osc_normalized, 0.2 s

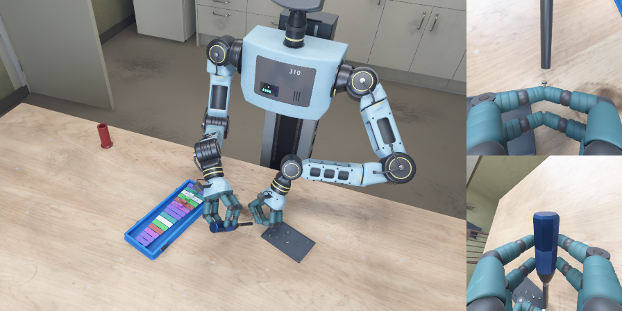R 554 6 139, 61 56 -55, 14 -77 -62, 22, tips 19 -17 129, 19 21 131, -19 21 131, -19 -17 129. L 427 68 26, 48 -22 -85, -42 -91 0, 0, tips 18 5 108, 19 -5 108, -19 -6 109, -19 5 108. Base. Camera 1144 276 987, -68 -29 -67, -42 91 3

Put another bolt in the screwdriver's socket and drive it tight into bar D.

[0.000, 0.000, 0.000, 0.000, 0.000, 0.000, 0.87, 0.000, 0.000, 0.000, 0.000, 0.000, 0.000, 0.000, 0.000, 0.000, 0.000, 0.000, 0.000, 0.034, -0.020, 0.004, 0.029, -0.021, 0.000, 0.99, 0.000, 0.000, 0.000, 0.000, 0.000, 0.000, 0.000, 0.000, 0.000, 0.000, 0.000, 0.000, 0.000, 0.000, 0.000]
